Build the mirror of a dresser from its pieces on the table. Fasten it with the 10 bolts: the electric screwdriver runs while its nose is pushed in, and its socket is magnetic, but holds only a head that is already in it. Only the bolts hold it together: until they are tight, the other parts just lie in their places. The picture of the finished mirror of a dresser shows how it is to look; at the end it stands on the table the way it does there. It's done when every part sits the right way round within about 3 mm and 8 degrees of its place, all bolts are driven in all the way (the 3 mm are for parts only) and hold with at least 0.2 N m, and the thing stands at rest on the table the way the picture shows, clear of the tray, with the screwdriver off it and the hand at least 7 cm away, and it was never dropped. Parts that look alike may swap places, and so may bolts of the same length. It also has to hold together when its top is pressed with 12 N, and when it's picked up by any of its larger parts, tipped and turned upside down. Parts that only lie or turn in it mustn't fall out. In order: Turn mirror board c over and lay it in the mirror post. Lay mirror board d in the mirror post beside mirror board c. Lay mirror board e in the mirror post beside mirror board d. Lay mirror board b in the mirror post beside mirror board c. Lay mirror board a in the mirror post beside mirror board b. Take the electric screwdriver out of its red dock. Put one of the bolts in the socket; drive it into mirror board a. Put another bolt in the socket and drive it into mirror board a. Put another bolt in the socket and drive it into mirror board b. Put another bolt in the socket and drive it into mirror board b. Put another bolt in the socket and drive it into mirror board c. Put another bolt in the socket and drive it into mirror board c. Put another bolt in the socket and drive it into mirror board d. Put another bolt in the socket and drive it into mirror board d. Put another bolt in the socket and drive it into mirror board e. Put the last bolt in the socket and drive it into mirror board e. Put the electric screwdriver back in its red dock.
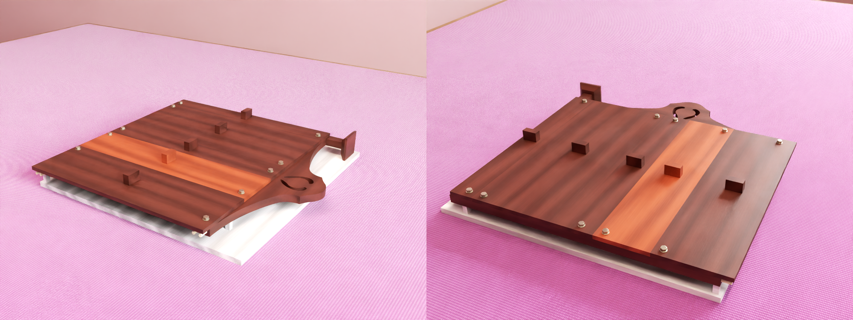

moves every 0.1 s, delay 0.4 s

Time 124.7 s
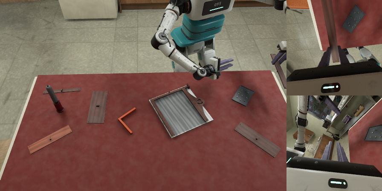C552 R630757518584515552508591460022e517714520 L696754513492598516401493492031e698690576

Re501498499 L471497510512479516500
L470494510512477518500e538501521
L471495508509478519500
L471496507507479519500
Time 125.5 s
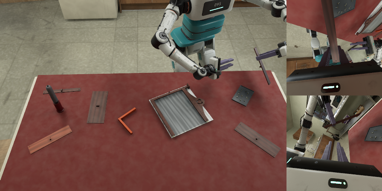C552 R630757518584515551508591460022e517713520 L670751523437570532435474429031e702700577

L475494504499478520500
L476493504498478520500
L477493503496478520500e516523541
L478493503494479519500
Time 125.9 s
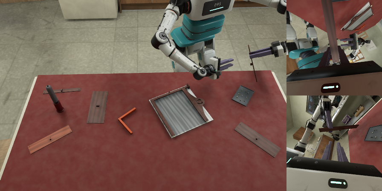C552 R630757518584515552508591460022e517714520 L656749525410542509475467409031e719706593

L480494504494480517500
L483495504494482515500
L488497503494487511500
L492498503495491507500
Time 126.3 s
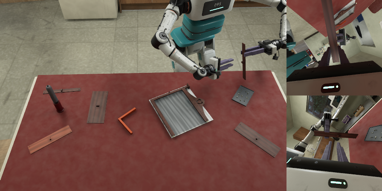C552 R630757518584515552508591460022e517714520 L646746527403512477517463409031e728716612

L495499502497495504500
hold
hold
hold
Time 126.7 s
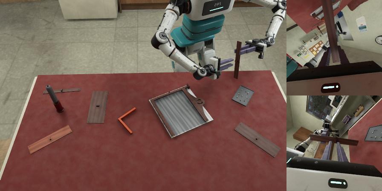C552 R630757518584515552508591460022e517714520 L639744528413489453548463420031e729729624

hold
hold
hold
hold
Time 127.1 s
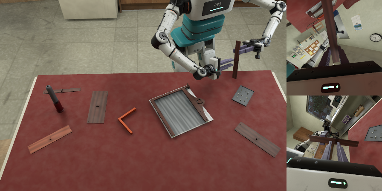C552 R630757518584515551508591460022e517713520 L637744529415484449553463424031e728732626

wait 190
R502501501500500500497
R508502504500500499507
R512502506
R514502507499499500500
R513502506
R510502506500500500500
R507501505
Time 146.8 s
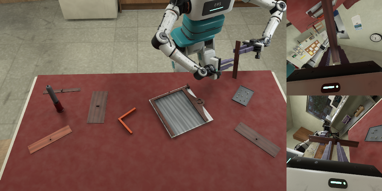C552 R631757518584515551508591460022e518714520 L637744529415484449552463423031e728732626

hold
R501500501500500500503
R500501500500500500481
hold
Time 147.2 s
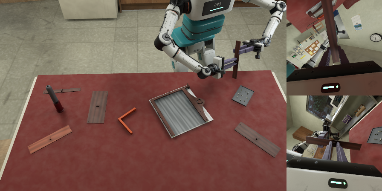C552 R637758521584515552509591459019e521715519 L637744529415484449552463423031e728732626

hold
hold
hold
hold
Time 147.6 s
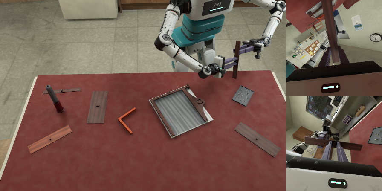C552 R638759522584515552509591459022e522715519 L637744529415484449552463423031e728732626

hold
hold
hold
hold
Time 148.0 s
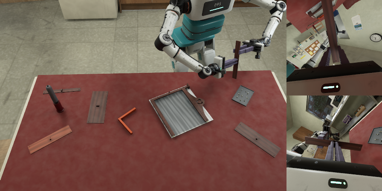C552 R638759522584515552509591459007e522716519 L637744529415484449552463423031e728732626

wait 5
L500499500500500500517
hold
R500500500
hold
hold
hold
L502501501
L507502504
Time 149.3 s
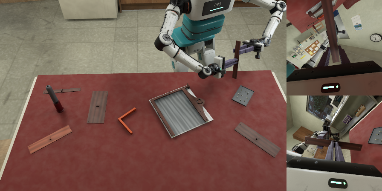C552 R638759522584515552509591459007e522716519 L637744529415484449552463423045e728732626

L514503508
L520504512
L522504514
L518504512
L512503508
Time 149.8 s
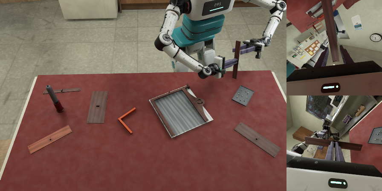C552 R638759522584515552509591459007e522715519 L638744529415484449552463423048e728732627

L506502504
hold
L500500500
hold
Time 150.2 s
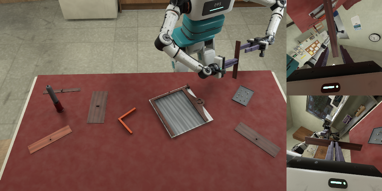C552 R638759522584515552509591459007e522715519 L647746535415484449553463424048e730729634

hold
hold
hold
hold
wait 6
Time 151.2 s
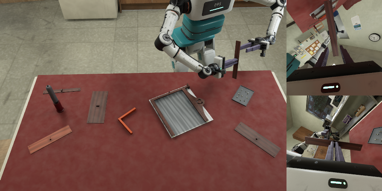C552 R638759522584515552509591459007e522715519 L649746536415484449552463423048e730729635

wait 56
R496500499500499501500
R489501497499496502500
R479503495497492503500
R468504492495487505500
R458505489494483507500
R452506487493480508500
R448507487492478508500
R446507486492478508500
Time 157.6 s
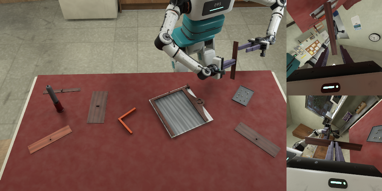C552 R633759521580518557509590458007e521714518 L649746536415484449552463423048e730729635

R446506485491478507500
R446506484490478506500
R446506484490478505500
R446506483489478504500
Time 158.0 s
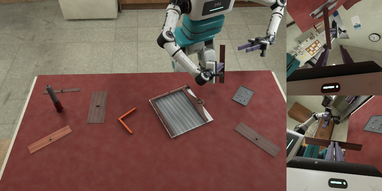C552 R613761515559533574513586451007e526709517 L649746536415484449552463423048e730729635

R447507482488478503500e515488498
R448508481488477502500e519481498
R449507479487475502500
R451508476486474501500
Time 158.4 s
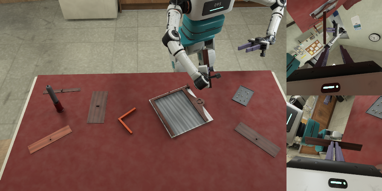C552 R590764508530548582522580445007e533708515 L649746536415484449552463423048e730729635

R455510475486473499500
R461510474486472497500e488489502
R468511473485472496500
R475512472485472495500e481489504
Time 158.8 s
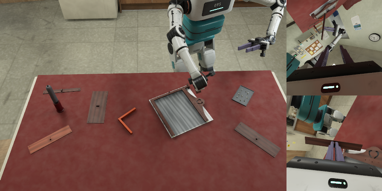C552 R567767499501564577540571441007e539701515 L649746536415484449552463423048e730729635

R481513472487473493500
R487512473488473491500e478496505
R492512473489473490500
R497512473490473490500
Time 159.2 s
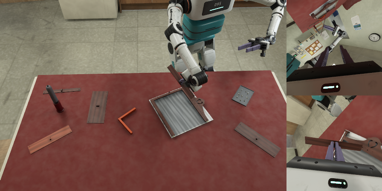C552 R550771488477579557565556449007e534697516 L649746536415484449552463423048e730728635

R501512474491474489500
R503513475492474488500
R504512475494474486500
R505512476495474486500
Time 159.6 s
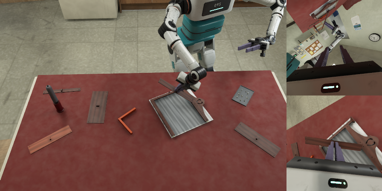C552 R544776478469589533586541469007e525695518 L649746536415484449552463423048e730729635

R505512478496474486500
R504512481498477488500
R503512484499482490500
R503513491499489494500
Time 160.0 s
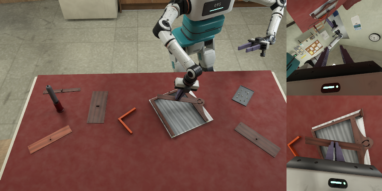C552 R545782466480598508598520508007e518696520 L649746536415484449552463423048e730729635

R502511496499495497500
hold
R500501500500499500500
hold
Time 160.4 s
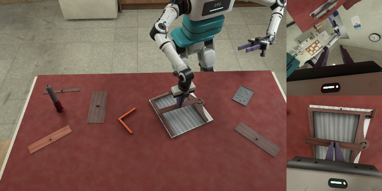C552 R547787457497600501591502541007e515701521 L649746536415484449552463423048e730729635

hold
hold
hold
hold
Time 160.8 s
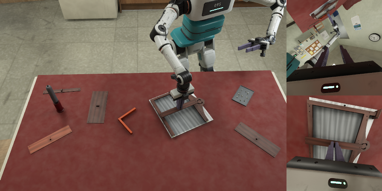C552 R547790456500600500589500545007e515703521 L649746536415484449552463423048e730729635

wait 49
R500503500
R501508500
R501511500500501500500
R500510500
R500507500
R500505500
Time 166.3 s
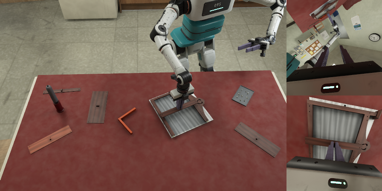C552 R547791456499600500589501545007e515703521 L649746536415484449552463423048e730729635

R500503500
R500502500
hold
R500501500
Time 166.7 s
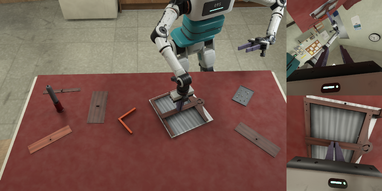C552 R547795456499600500590500544007e516705520 L649746536415484449552463423048e730729635

R500501500500500500515
hold
hold
hold
hold
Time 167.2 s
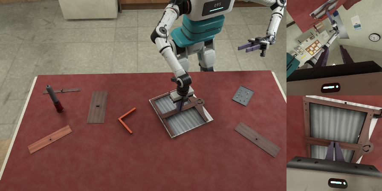C552 R547796456499600500590501544007e516705520 L649746536415484449552463423048e730729635

R500500500
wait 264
R500496500
R500488501
R503479505499498499505
R508472514497496498500
